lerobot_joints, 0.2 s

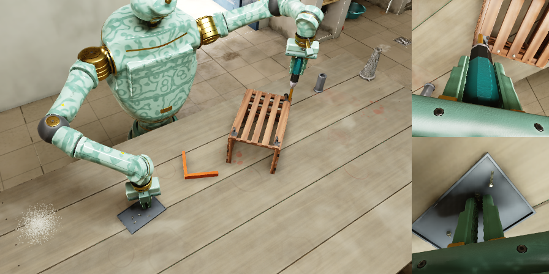R joints 95 48 -102 94 -122 87 -140, 534 -277 15, 0 0 -100, 32 95 0, 8. L joints 147 66 -116 95 -119 130 -65, 479 417 305, -1 0 -100, -71 -70 0, 29. Torso joints 230. Base. Camera 1195 -448 1038, -59 37 -72, 53 85 1
{"right_j1.pos": 95.2, "right_j2.pos": 48.5, "right_j3.pos": -101.6, "right_j4.pos": 93.5, "right_j5.pos": -121.6, "right_j6.pos": 87.0, "right_j7.pos": -140.2, "right_grip.pos": 8, "left_j1.pos": 146.6, "left_j2.pos": 66.3, "left_j3.pos": -116.2, "left_j4.pos": 94.8, "left_j5.pos": -118.9, "left_j6.pos": 129.5, "left_j7.pos": -65.1, "left_grip.pos": 27, "t1.pos": 229.6, "forward.pos": 0.0, "left.pos": 0.0, "turn_left.pos": 0.0}

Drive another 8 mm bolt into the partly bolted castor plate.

{"right_j1.pos": 95.1, "right_j2.pos": 48.4, "right_j3.pos": -101.7, "right_j4.pos": 93.5, "right_j5.pos": -121.7, "right_j6.pos": 86.9, "right_j7.pos": -140.1, "right_grip.pos": 8, "left_j1.pos": 146.8, "left_j2.pos": 66.2, "left_j3.pos": -116.3, "left_j4.pos": 94.9, "left_j5.pos": -119.0, "left_j6.pos": 129.7, "left_j7.pos": -65.2, "left_grip.pos": 0, "t1.pos": 229.6, "forward.pos": 0.0, "left.pos": -0.1, "turn_left.pos": 0.0}
